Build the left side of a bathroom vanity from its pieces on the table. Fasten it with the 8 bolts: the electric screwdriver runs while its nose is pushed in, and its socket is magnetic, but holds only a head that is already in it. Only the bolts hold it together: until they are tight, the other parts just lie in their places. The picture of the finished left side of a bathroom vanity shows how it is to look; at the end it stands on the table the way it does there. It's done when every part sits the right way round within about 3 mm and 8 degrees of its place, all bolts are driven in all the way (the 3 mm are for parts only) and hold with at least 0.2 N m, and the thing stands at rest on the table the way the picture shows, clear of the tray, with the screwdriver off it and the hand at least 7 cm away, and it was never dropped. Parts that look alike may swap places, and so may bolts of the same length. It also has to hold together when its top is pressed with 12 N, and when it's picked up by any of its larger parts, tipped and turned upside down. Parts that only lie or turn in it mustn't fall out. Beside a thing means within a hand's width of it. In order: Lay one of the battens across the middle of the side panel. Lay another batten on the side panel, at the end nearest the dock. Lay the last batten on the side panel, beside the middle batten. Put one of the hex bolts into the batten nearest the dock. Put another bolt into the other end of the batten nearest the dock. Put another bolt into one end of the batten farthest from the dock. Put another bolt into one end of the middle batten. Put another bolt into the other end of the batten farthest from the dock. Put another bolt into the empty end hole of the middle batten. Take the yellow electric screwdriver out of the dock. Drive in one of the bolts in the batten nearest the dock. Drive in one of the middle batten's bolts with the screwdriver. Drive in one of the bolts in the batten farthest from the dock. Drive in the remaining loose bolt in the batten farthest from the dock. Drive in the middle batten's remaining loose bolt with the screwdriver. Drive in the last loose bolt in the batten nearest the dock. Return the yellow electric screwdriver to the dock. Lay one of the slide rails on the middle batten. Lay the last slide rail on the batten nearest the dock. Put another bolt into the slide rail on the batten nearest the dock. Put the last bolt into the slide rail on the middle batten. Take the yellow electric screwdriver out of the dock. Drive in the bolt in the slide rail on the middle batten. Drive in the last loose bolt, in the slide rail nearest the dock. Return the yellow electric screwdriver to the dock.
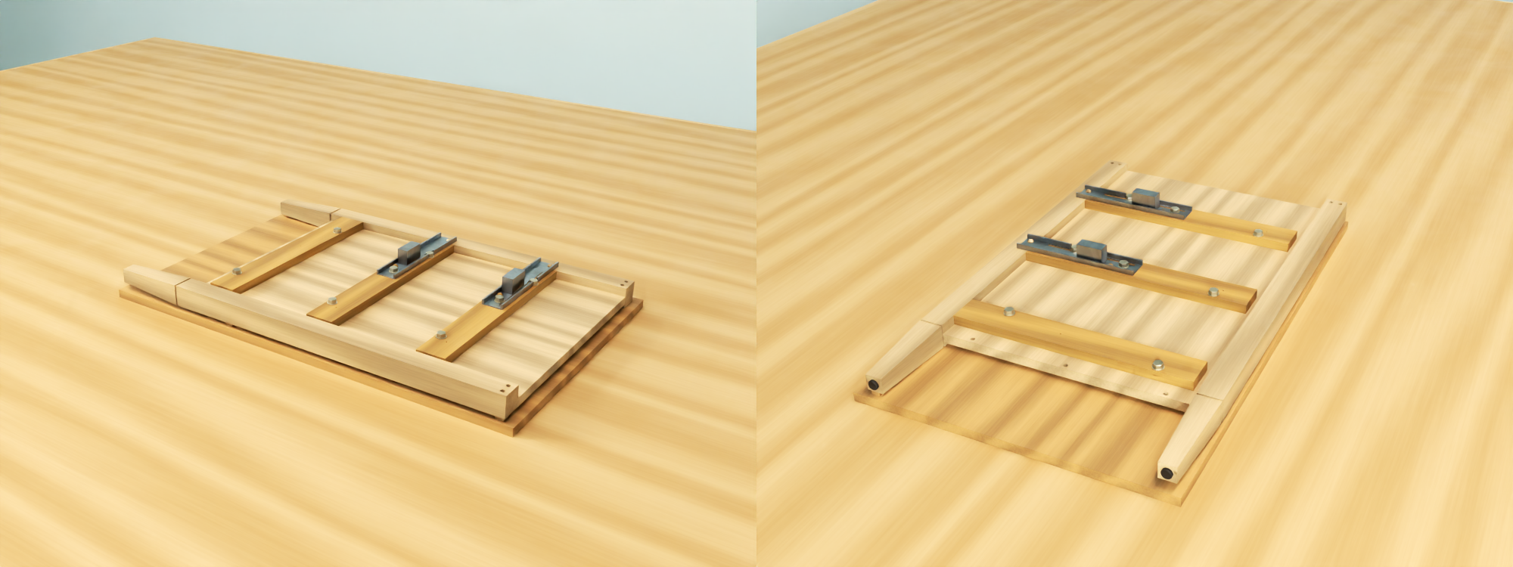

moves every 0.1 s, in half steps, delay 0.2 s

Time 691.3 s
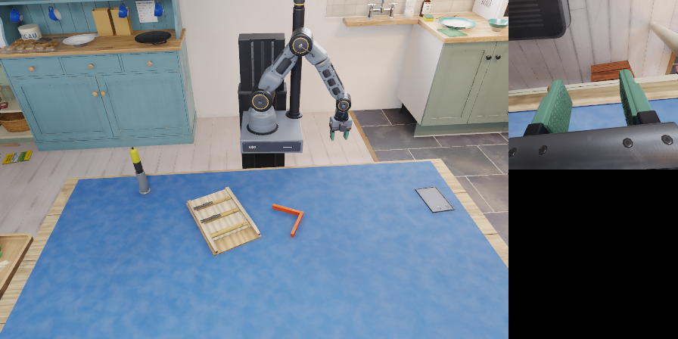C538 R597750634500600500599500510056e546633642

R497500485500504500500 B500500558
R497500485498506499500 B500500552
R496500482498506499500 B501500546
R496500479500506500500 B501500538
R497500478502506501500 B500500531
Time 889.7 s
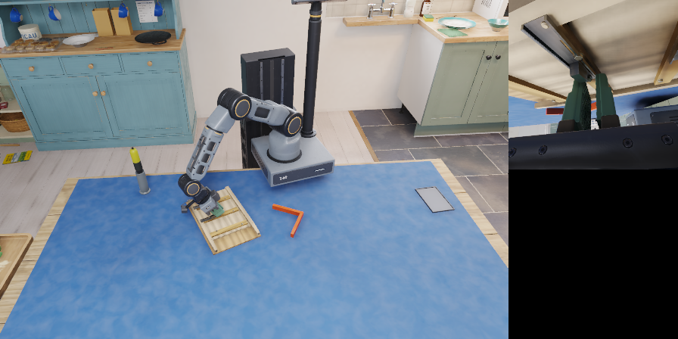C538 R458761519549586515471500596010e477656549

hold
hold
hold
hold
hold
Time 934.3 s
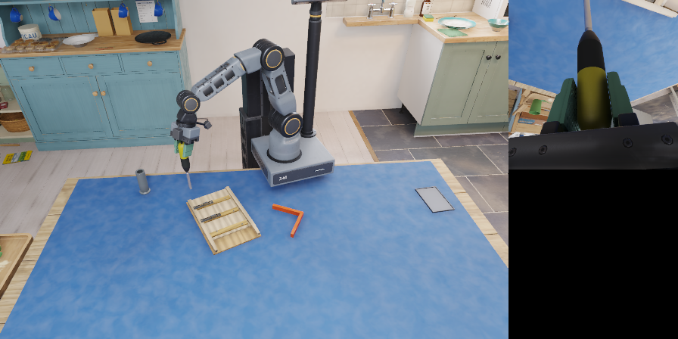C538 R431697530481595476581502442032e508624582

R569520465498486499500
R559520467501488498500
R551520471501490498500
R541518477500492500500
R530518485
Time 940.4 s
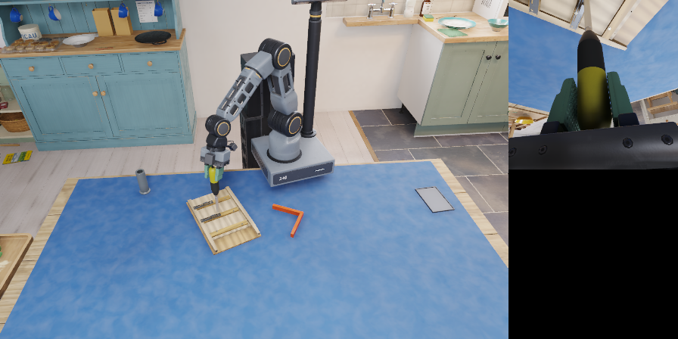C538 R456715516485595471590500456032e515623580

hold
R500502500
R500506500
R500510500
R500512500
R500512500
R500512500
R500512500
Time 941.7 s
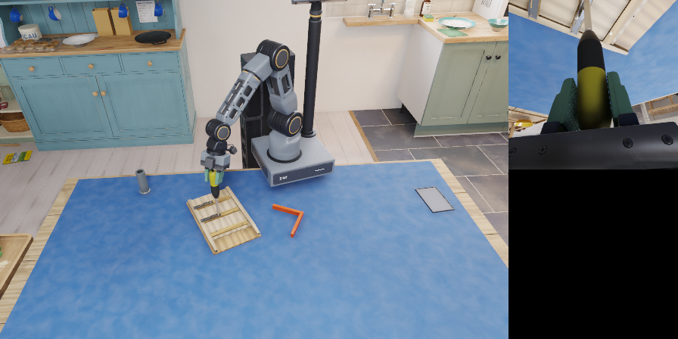C538 R456719517485595472590501456032e513623579

R500508500
hold
R500510500
hold
hold
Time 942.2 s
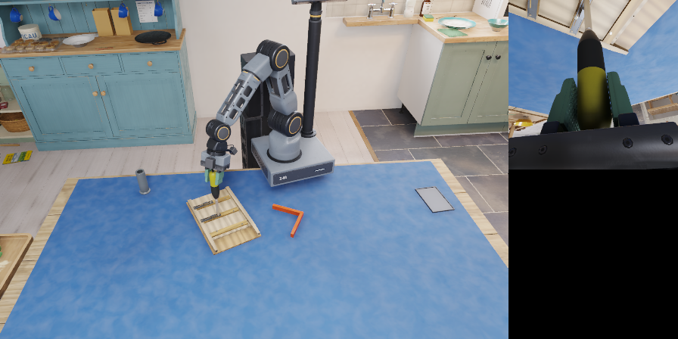C538 R456719516485595471590500456032e513623578

R500510500
hold
hold
hold
hold
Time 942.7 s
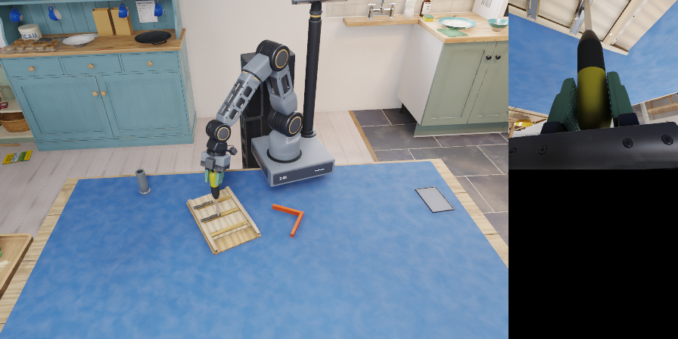C538 R456720517485595471590500456032e513623578

hold
hold
hold
hold
hold
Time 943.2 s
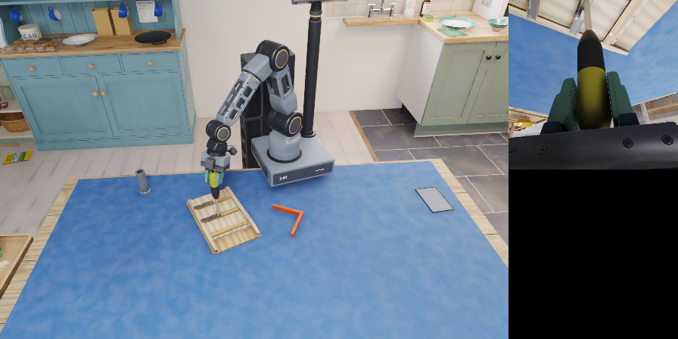C538 R456720517485595471590500456032e513623578

R501510498
R501512498
hold
R500512500
hold
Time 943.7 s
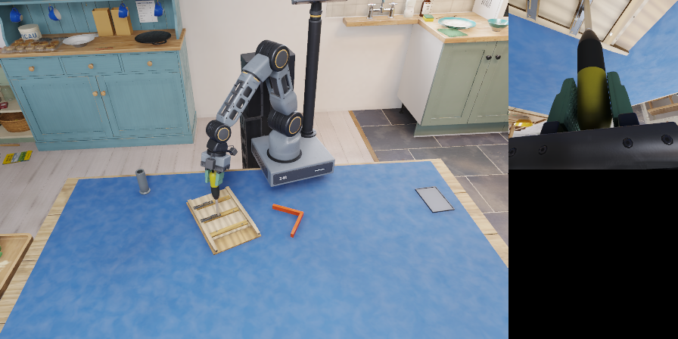C538 R456720516485595471590501456032e513623578

hold
R500512500
hold
hold
R501512498
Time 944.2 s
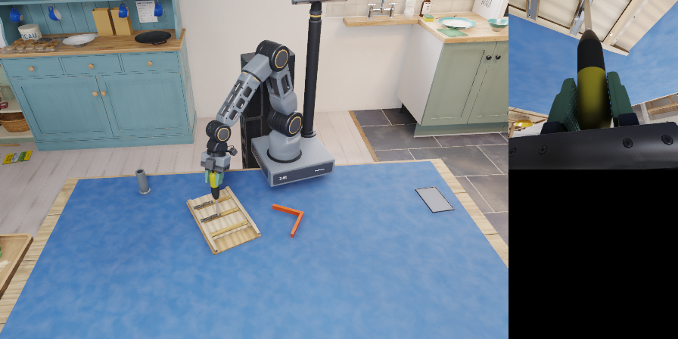C538 R456720516485595471590500456032e512623578

hold
hold
R500512500
hold
hold
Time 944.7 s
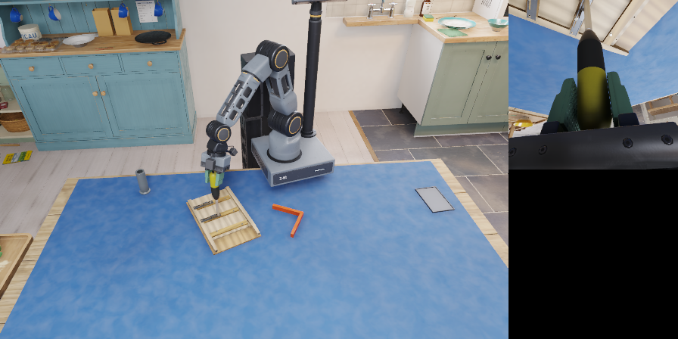C538 R456720516485595471590501456032e512623578

hold
hold
R501512498
hold
hold
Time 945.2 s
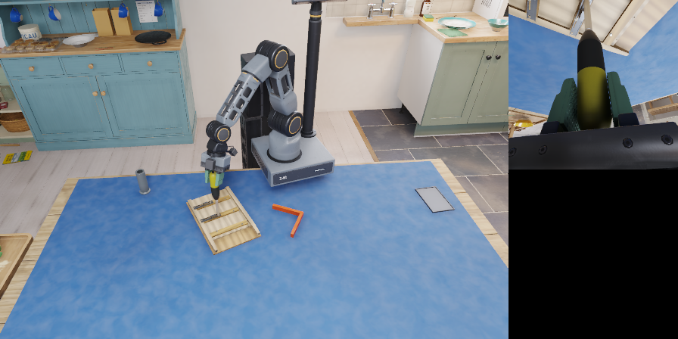C538 R456720517485595471590500456032e512623578

R500514500
hold
R500512500
hold
hold
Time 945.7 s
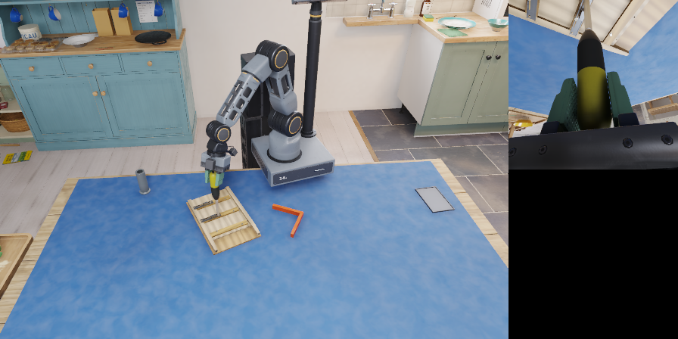C538 R456721516485594471590500456032e512623578

hold
hold
hold
hold
hold
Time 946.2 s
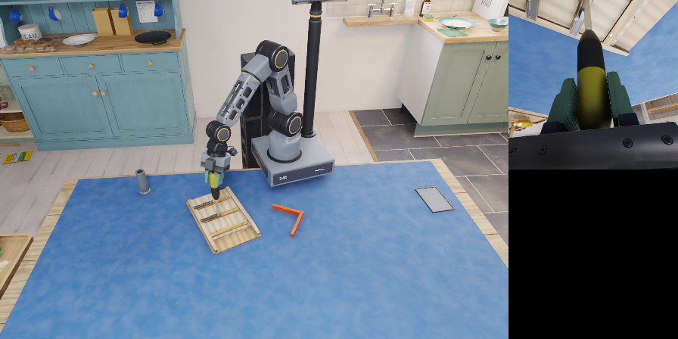C538 R456721516485595471590500456032e512623578

hold
hold
hold
R500508500
R500504500
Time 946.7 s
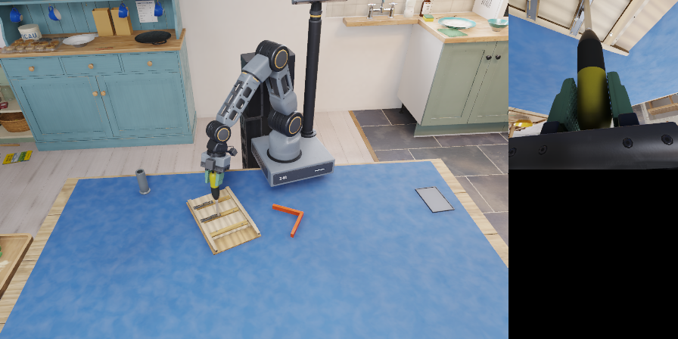C538 R456721516485595471590500456032e512623578

R500500500
R493500502498500496500
R481504508494500488500
R469506514491500483500
R464506517489500479500
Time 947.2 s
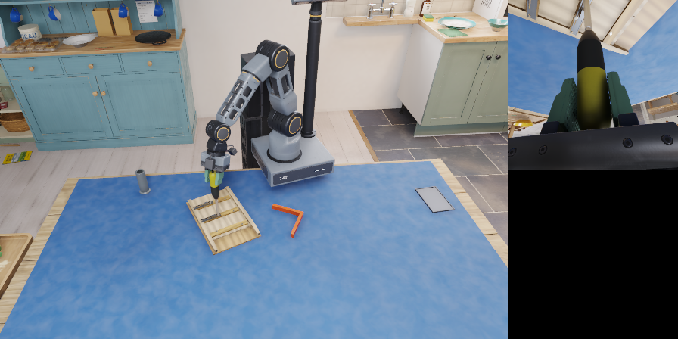C538 R455720517486595470590499456032e512623578

R462508519489502476500
R463512521489502476500
R464514520489500476500
R464516520489500476500
R466518517490500477500
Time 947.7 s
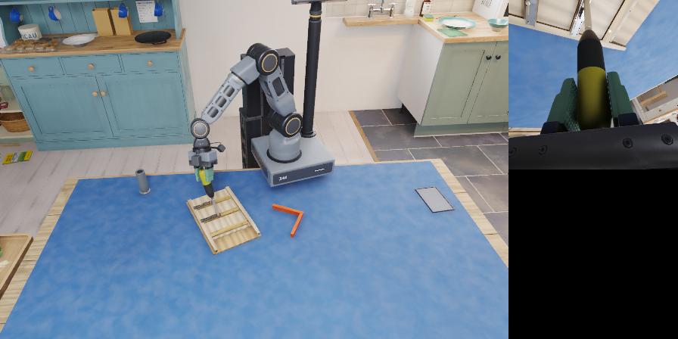C538 R446721521505592460587476457032e503626577

R469520516492500478500
R476518514494498482500
R484516510497498488500
R492510507499500494500
R498506503501500498500
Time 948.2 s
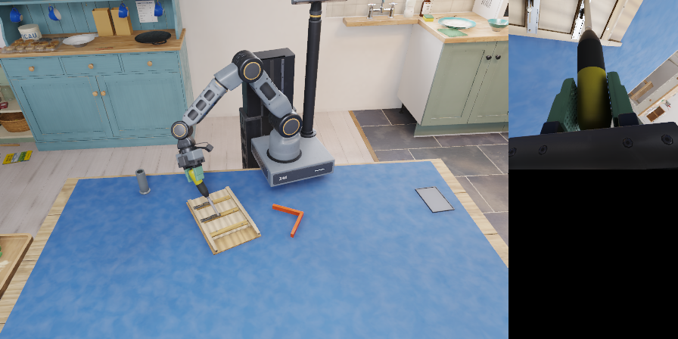C538 R438724526524584451580454461032e489633576

R500502503
R502500501
R502500501
hold
hold
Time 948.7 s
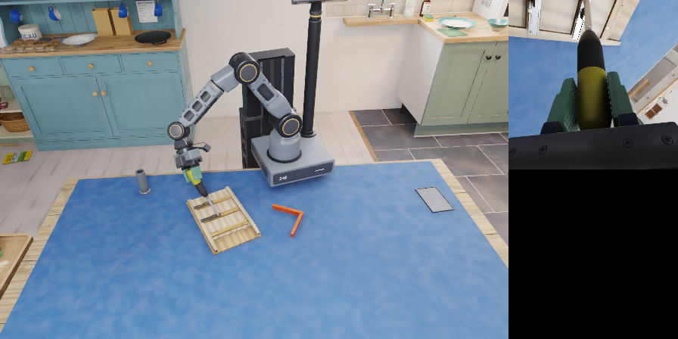C538 R436725527526582449578451461032e487634576

hold
hold
hold
hold
hold
